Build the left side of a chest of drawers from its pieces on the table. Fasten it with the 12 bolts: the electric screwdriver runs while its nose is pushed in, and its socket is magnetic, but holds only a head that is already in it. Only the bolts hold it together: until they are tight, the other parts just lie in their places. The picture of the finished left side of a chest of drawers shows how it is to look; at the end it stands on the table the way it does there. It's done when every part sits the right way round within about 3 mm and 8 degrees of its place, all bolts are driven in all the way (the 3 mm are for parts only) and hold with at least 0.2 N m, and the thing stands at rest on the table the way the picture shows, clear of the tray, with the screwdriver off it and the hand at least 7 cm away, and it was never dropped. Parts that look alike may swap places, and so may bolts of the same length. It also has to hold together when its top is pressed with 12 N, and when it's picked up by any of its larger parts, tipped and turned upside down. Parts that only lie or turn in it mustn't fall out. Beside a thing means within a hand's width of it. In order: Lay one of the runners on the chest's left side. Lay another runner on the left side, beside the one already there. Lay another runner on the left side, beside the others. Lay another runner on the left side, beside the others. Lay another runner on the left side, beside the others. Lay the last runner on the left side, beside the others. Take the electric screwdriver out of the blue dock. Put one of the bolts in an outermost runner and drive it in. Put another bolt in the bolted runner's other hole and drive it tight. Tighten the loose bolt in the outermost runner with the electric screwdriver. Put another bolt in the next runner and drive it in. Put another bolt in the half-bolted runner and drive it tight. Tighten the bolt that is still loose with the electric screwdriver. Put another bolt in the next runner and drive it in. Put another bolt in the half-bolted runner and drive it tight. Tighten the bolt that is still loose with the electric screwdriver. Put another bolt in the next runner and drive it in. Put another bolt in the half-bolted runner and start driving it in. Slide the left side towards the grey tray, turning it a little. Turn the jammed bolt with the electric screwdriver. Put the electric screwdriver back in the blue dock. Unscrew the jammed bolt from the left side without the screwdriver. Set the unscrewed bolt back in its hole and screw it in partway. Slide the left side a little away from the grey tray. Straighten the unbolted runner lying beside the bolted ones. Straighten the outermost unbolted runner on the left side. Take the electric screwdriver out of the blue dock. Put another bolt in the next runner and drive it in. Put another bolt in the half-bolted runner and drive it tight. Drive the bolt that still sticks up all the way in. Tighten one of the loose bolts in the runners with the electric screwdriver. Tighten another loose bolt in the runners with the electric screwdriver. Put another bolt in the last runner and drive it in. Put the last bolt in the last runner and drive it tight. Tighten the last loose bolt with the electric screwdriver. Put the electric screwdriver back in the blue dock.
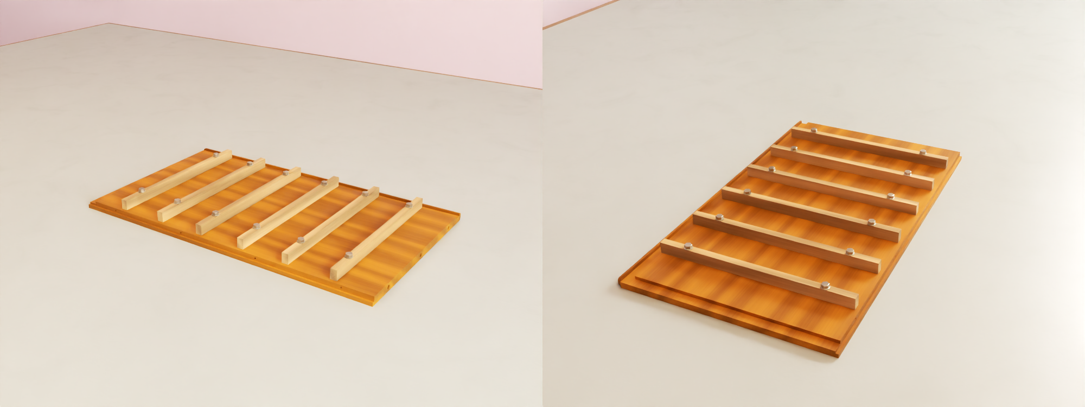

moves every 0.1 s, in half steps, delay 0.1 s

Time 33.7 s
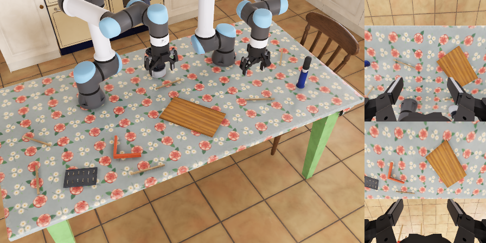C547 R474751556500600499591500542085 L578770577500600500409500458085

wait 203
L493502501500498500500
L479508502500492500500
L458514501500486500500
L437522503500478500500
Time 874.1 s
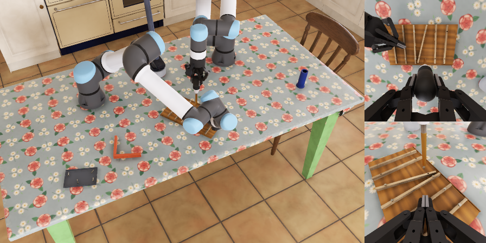C547 R525838571470564570592500539000 L513800596497600496415500553035

hold
hold
hold
hold
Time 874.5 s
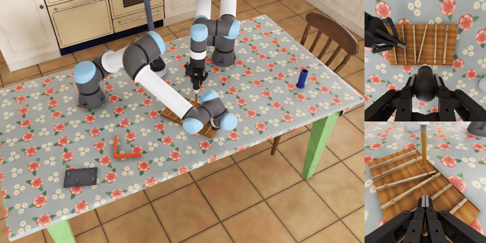C547 R525838571470564570592500539000 L513800596497600496415500553035

hold
hold
hold
hold
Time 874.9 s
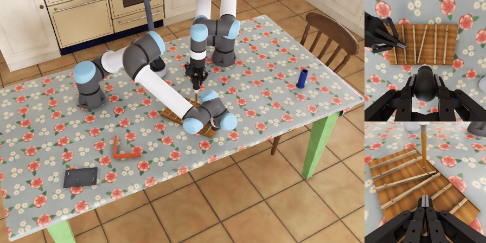C547 R525838571470564570592500539000 L513800596497600496415500553035

hold
hold
hold
hold
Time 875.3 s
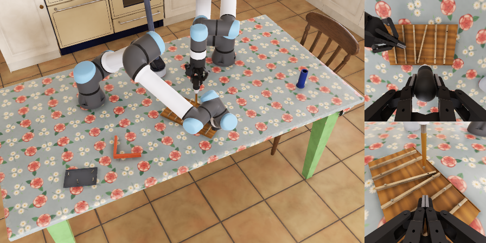C547 R525838571470564570592500539000 L513800596497600496415500553035

hold
hold
hold
hold
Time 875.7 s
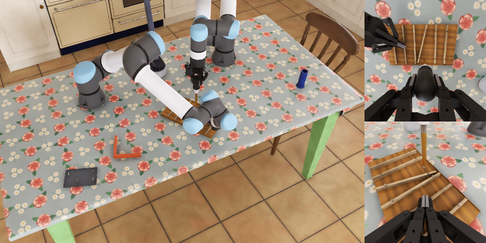C547 R525838571470564570592500539000 L513800596497600496415500553035

hold
hold
hold
hold
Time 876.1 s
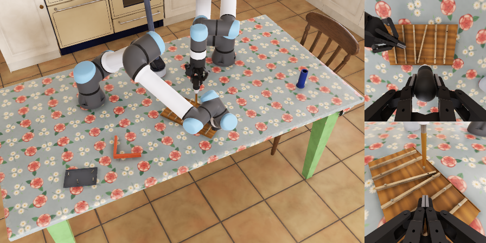C547 R525838571470564570592500539000 L513800596497600496415500553035

hold
hold
hold
hold
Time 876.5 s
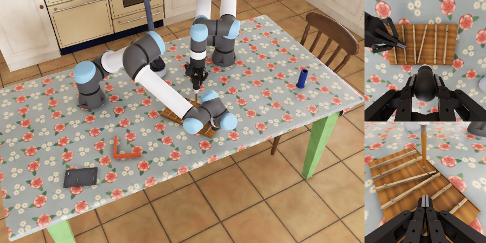C547 R525838571470564570592500539000 L513800596497600496415500553035

L497502501
L495506502
L497508501
L500506500
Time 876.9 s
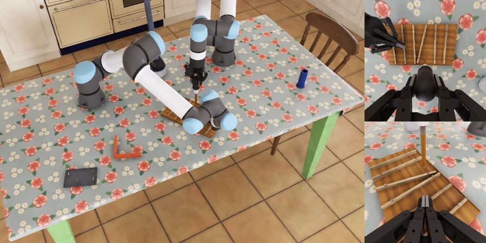C547 R525838571470564570592500539000 L513800597497600497415500553035

L500504500
L500502500
L500502500
hold
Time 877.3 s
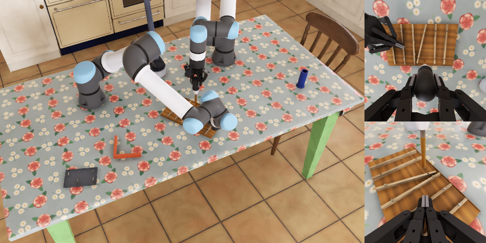C547 R525838571470565570592500539000 L513801597497600497415500553035

hold
L500500500
hold
hold
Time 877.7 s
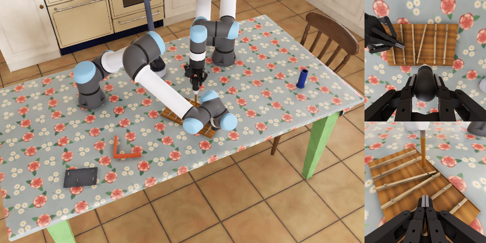C547 R525838571470565570592500539000 L513801597497600497415500553035

hold
hold
hold
hold
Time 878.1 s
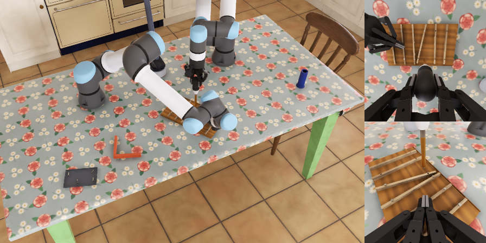C547 R525838571470565570592500539000 L513801597497600497415500553035

hold
hold
hold
hold
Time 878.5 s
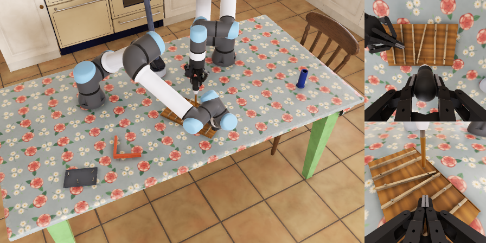C547 R525838571470565570592500539000 L513801597497600496415500553035

hold
hold
hold
hold
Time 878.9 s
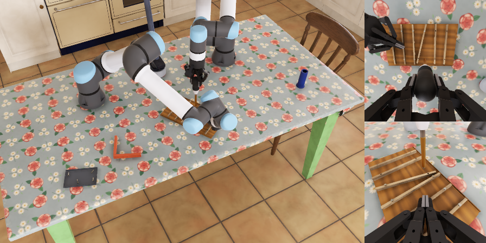C547 R525838571470565570592500539000 L513801597497600496415500553035

hold
hold
hold
hold
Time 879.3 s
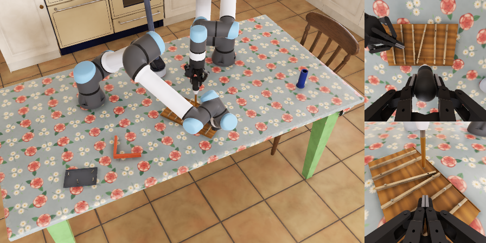C547 R525838571470565570592500539000 L513801597497600496415500553035

hold
hold
hold
hold
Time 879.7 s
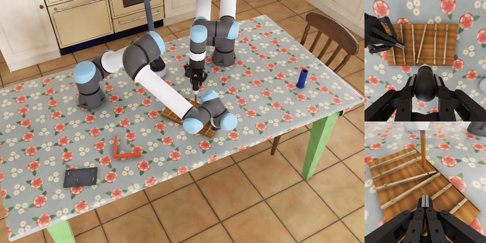C547 R525838571470565570592500539000 L513801597497600496415500553035

hold
hold
hold
hold
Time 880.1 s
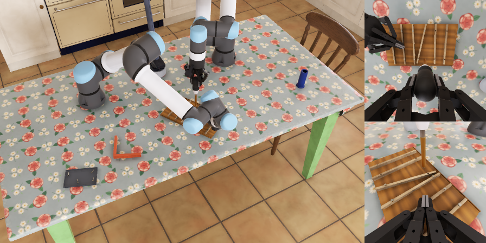C547 R525838571470565570592500539000 L513801597497600497415500553035

hold
hold
L501500498500494500500
L501502498500482500500
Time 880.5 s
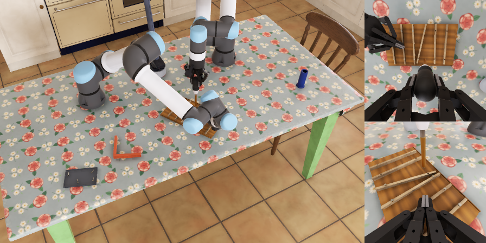C547 R525838571470565570592500539000 L513801597497600497415500553035

L501500498500472500500
L502500501498468499500
L501500503498468499500
L499500502500468500500
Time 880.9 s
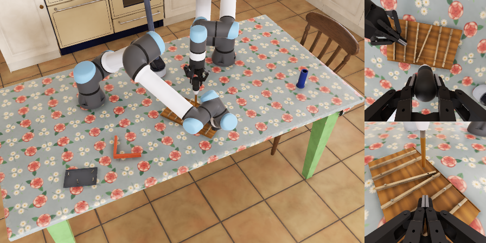C547 R525838571470565570592500539000 L513801597498600496407499537035

L499500502502468501500
L498500499502468501500
R499514502 L498500499502470501500
L498500499502470501500
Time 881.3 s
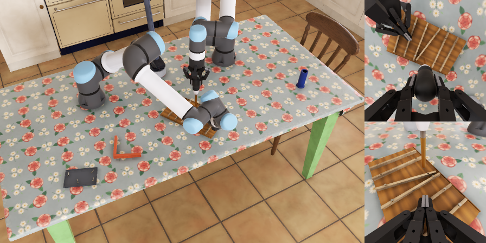C547 R525838571470565570592500539000 L513802597499600495401500512035

L500500500500468500500
L500500500500468500500
L503500499502468501500
L500500500502468501500
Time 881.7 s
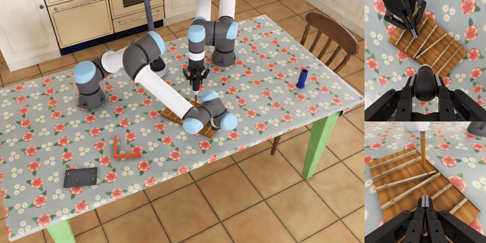C547 R525838571470564570592500539000 L512802597500600495401500488035

L499500502500470500500
L499502502500470500500
L500500500502468501500
L500500500502468501500
